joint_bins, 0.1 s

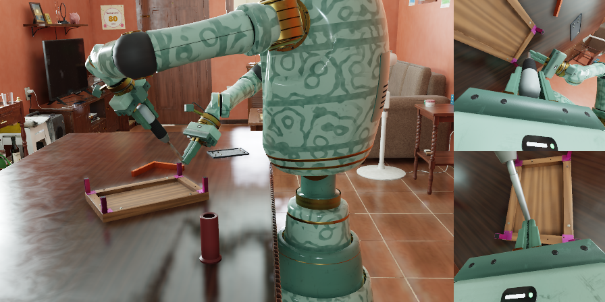R joints 58 29 -95 110 40 -45 -137, 392 45 103, 29 65 -70, 91 -42 -1, 2. L joints 81 50 -84 98 140 -85 52, 440 156 244, -23 -56 -80, -14 -79 60, 32. Torso joints 369. Base. Camera -227 1250 483, 36 -90 -26, -93 -37 -3

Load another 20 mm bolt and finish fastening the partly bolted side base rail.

129 128 127 128 129 129 127 0 128 128 128 128 128 128 128 51 128 128 128 128
